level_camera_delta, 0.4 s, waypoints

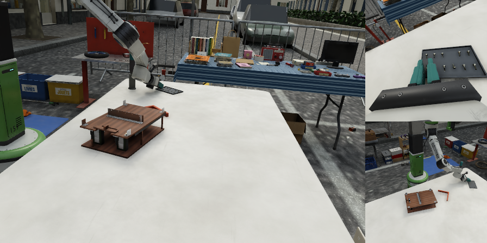R -107 481 1824, 48 47 74, 84 0 -54, 12. Base. Camera 1266, 2 36 93, 100 -7 0

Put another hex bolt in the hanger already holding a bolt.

R504500497 B500500500
